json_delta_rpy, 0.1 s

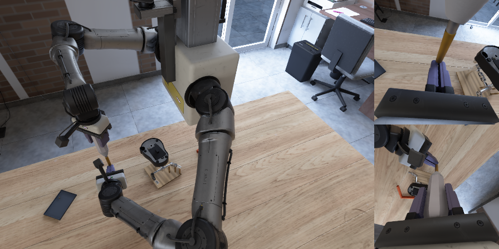R 401 123 1119, 0 -2 -100, 70 -72 1, 34. L 402 137 944, -8 -91 -40, -100 8 0, 2. Base. Camera 337 664 1701, -29 -61 -73, -91 41 2

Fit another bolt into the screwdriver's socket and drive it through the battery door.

{"right": {"grip": 0.00}, "left": {"position": {"x": 0.0, "y": 0.0, "z": -2.0}, "grip": 0.03}}
